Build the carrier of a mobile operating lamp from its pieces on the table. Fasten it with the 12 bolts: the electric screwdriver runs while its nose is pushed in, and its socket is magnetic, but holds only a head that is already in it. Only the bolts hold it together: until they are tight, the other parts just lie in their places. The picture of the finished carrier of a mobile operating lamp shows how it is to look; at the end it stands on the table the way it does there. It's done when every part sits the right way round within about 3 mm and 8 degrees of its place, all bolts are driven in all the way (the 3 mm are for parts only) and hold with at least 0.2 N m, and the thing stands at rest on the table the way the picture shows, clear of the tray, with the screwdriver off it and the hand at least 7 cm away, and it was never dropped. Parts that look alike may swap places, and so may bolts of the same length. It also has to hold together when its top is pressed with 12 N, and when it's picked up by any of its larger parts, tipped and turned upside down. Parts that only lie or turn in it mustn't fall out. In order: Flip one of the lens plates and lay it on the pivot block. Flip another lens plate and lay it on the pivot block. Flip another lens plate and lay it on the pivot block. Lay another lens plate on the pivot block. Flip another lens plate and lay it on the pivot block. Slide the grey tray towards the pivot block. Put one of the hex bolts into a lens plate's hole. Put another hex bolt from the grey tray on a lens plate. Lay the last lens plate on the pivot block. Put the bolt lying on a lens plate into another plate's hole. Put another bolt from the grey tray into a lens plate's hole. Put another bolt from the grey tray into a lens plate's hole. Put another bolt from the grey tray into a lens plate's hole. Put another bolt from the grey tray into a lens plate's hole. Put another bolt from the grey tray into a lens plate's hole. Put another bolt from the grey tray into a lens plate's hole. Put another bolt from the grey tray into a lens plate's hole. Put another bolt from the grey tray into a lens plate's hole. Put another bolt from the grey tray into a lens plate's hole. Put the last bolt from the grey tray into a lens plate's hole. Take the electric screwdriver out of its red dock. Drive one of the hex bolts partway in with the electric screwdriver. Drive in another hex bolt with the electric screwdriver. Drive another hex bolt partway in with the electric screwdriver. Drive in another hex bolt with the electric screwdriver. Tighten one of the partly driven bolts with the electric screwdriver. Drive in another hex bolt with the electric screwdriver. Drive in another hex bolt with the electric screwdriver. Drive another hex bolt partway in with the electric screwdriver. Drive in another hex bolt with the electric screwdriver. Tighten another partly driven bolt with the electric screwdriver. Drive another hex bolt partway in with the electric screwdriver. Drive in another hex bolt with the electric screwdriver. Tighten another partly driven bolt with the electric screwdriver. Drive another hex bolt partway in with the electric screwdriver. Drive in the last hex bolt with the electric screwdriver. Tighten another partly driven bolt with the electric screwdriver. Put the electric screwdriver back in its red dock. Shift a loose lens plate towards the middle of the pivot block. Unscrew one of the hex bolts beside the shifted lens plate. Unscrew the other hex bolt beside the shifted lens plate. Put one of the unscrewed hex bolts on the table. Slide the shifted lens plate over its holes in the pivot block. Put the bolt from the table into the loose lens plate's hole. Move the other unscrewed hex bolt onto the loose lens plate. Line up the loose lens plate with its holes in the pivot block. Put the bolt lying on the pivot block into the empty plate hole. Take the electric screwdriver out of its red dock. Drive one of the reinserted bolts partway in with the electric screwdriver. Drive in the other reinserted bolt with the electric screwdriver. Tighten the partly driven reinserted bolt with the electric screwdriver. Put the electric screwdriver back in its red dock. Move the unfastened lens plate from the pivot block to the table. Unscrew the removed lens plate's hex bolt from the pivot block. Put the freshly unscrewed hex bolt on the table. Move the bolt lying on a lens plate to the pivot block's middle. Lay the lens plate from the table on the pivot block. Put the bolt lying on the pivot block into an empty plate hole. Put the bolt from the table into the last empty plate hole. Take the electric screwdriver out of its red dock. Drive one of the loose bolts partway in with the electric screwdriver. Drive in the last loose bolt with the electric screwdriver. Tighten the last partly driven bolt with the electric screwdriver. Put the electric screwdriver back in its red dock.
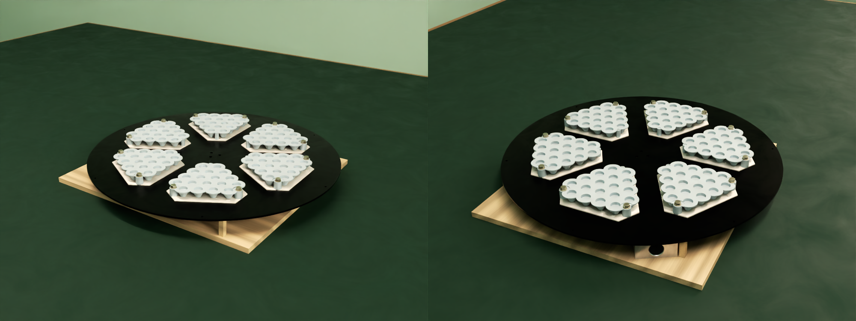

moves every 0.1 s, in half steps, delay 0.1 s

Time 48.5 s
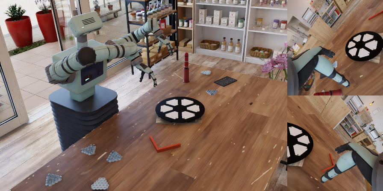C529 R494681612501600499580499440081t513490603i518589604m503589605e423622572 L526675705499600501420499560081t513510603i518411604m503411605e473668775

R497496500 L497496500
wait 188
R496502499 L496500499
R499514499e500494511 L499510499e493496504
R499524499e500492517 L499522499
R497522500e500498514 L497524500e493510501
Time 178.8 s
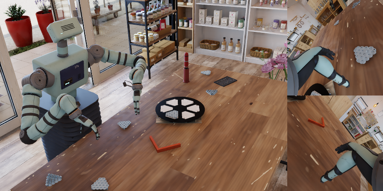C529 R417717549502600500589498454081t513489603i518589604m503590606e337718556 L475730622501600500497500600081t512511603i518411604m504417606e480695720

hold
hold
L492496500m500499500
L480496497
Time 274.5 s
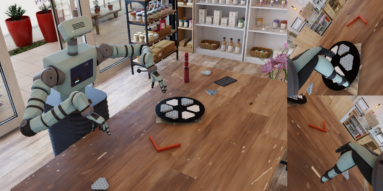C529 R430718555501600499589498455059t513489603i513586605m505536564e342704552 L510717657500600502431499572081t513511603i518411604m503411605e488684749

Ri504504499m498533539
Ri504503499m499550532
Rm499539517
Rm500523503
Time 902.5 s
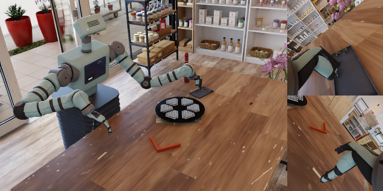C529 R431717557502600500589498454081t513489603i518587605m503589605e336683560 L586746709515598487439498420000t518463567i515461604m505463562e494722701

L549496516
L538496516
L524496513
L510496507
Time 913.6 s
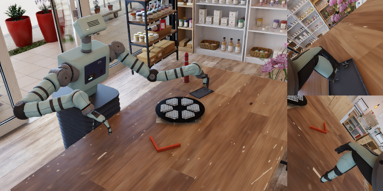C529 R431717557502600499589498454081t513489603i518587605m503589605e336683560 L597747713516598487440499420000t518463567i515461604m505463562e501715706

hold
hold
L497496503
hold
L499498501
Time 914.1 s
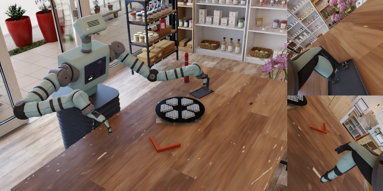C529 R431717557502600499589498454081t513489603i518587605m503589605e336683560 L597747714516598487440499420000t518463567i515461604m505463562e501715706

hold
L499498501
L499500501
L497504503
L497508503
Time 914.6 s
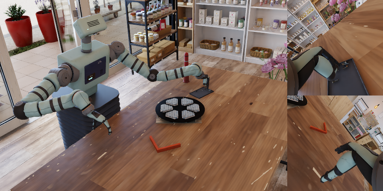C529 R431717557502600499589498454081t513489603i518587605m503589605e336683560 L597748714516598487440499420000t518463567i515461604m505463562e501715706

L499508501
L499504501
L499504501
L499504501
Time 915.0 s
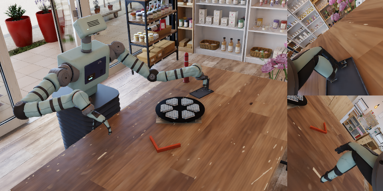C529 R431717557502600499589498454081t513489603i518587605m503589605e336683560 L597750714516598487440499420000t518463567i515461604m505463562e501715707

L497504500
L499496501
L499496501
hold
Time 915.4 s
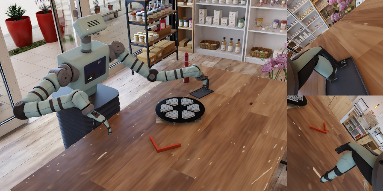C529 R431717557502600500589498454081t513489603i518587605m503589605e336683560 L597750714516598487440499420000t518463567i515461604m505463562e501715707

hold
hold
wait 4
L499496499
L501494496
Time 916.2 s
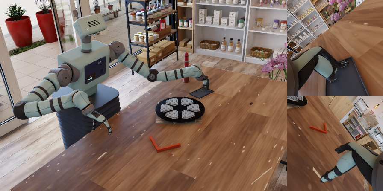C529 R431717557502600499589498454081t513489603i518587605m503589605e336683560 L598750714516598487440499420000t518463567i515461604m505463562e501715707

L501496496
L503498497
L503496497
L501496496
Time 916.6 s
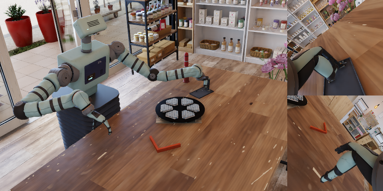C529 R431717557502600499589498454081t513489603i518587605m503589605e336683560 L599750713516598487440499420000t518463567i515461604m505463562e502714706

L503494494
L503494494
L503496497
L501498499
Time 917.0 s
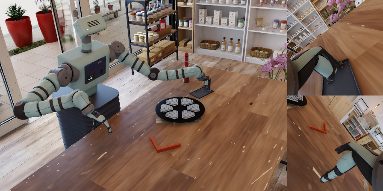C529 R431717557502600499589498454081t513489603i518587605m503589605e336683560 L600750711516598487440499420000t518463567i515461604m505463562e503712706

L500498497
L499498499
L496498499
L494498497
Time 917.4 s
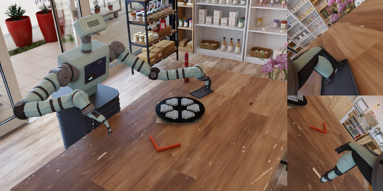C529 R431717557502600499589498454081t513489603i518587605m503589605e336683560 L600750710516598487440499420000t518463567i515461604m505463562e503712706

L493496496
L492496497
L492498497
L493498496
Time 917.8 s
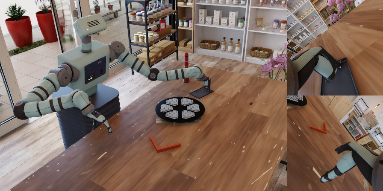C529 R431717557502600499589498454081t513489603i518587605m503589605e336683560 L599750709516598487440499420000t518463567i515461604m505463562e502713705

L492498494
L492496494
L492496494
L492496494
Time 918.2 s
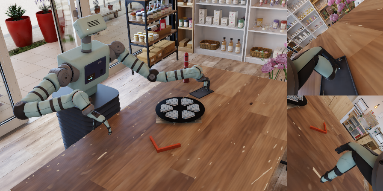C529 R431717557502600499589498454081t513489603i518587605m503589605e336683560 L597750708516598487440499420000t518463567i515461604m505463562e501714704

L490498496
L490496496
L492496494
L492496494
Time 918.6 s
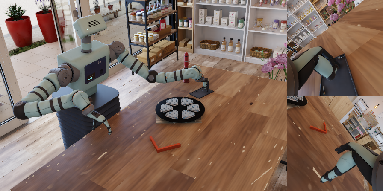C529 R431717557502600499589498454081t513489603i518587605m503589605e336683560 L595750706516598487440499420000t518463567i515461604m505463562e500716703

L492498494
L493498496
L493496499
L494496500
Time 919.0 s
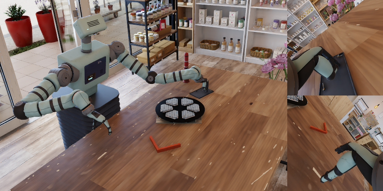C529 R431717557502600499589498454081t513489603i518587605m503589605e336683560 L594750705516598487440499420000t518463567i515461604m505463562e498717702

hold
hold
hold
L499498501
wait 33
L497494500
L494486497
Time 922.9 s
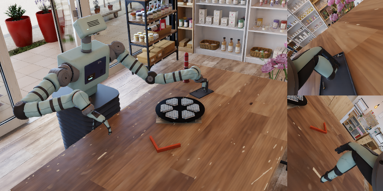C529 R431717557502600499589498454081t513489603i518587605m503589605e336683560 L594750705516598487440499420000t518463567i515461604m505463562e498717701

L487480498
L479480504
L469484508
L459492509
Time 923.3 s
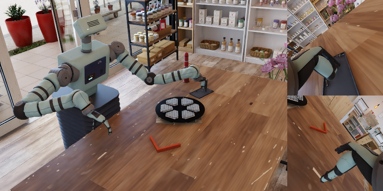C529 R431717557502600500589498454081t513489603i518587605m503589605e336683560 L591747705516598487440499420000t518463567i515461604m505463562e495720699

L455498511
L455498511
L456498512
L457498511
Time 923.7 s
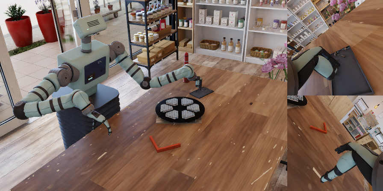C529 R431717557502600499589498454081t513489603i518587605m503589605e336683560 L581746707517598487440499420000t518463567i515461604m505463562e486727697

L463502508
L474506505
L487504504
hold
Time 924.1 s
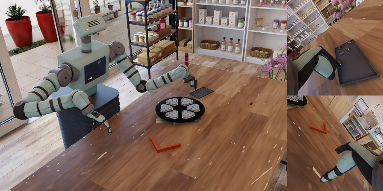C529 R431717557502600500589498454081t513489603i518587605m503589605e336683560 L574747708516598487440499420000t518463567i515461604m505463562e481730697

L497498503
hold
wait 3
L500500503
L499502501
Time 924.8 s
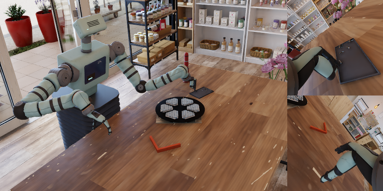C529 R431717557502600500589498454081t513489603i518587605m503589605e336683560 L574748708516598487440499420000t518463567i515461604m505463562e481730697

L499504501
L499506504
L499506504
L500506503
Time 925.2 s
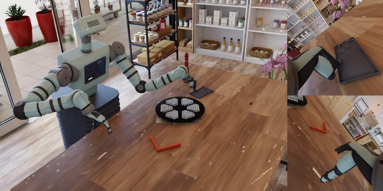C529 R431717557502600500589498454081t513489603i518587605m503589605e336683560 L573749709516598487440499420000t518463567i515461604m505463562e481731697

L499506501
L499504501
L500504503
L499498501
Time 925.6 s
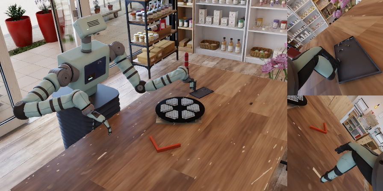C529 R431717557502600500589498454081t513489603i518587605m503589605e336683560 L574751709516598487440499420000t518463567i515461604m505463562e480731698

hold
hold
hold
Li499498501
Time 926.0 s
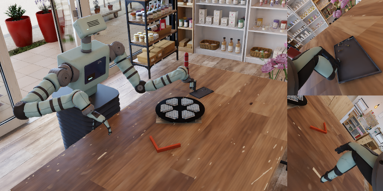C529 R431717557502600500589498454081t513489603i518587605m503589605e337683560 L573751708516598487440499420000t518463567i515461604m505463562e480731697

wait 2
L501498501
L503498503
L504496504
L506496506
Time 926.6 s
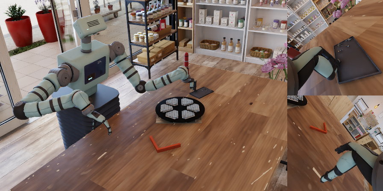C529 R431717557502600500589498454081t513489603i518587605m503589605e336683560 L574750709516598487440499420000t518463567i514459605m505463562e481731697

L507496504
L507496501
L506496500i500501500
L506498500
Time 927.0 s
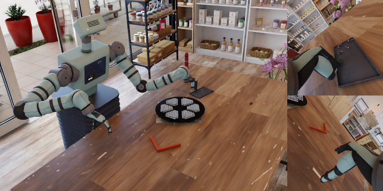C529 R431717557502600499589498454081t513489603i518587605m503589605e336683560 L576750709516598487440499420000t518463567i514459605m505463562e482730698

L504498499
L506496497
L506496497
L506498497
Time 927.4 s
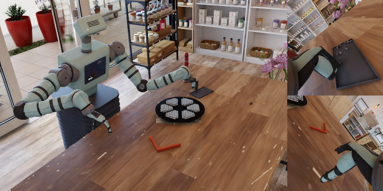C529 R431717557502600499589498454081t513489603i518587605m503589605e336683560 L577750708516598487440499420000t518463567i515460604m505463562e484729698

L507500499
L508498500
L507496501
L504494501
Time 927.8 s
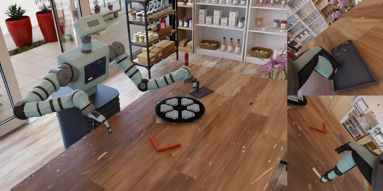C529 R431717557502600499589498454081t513489603i518587605m503589605e336683560 L579750707516598487440499420000t518463567i515460604m505463562e485728698

L501492501
L497484503
L494476503
L496474501
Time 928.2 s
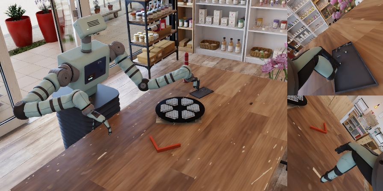C529 R431717557502600499589498454081t513489603i518587605m503589605e336683560 L579747708516598487440499420000t518463567i515460604m505463562e486727697

L500478500
L500486500
hold
hold
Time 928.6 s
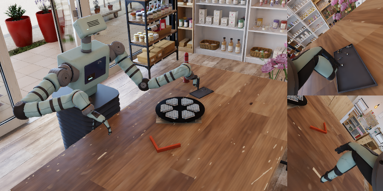C529 R431717557502600500589498454081t513489603i518587605m503589605e336683560 L579745707516598487440499420000t518463567i515460604m505463562e486726696

hold
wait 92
Le501496493
L500498503e498484466
Le495472443
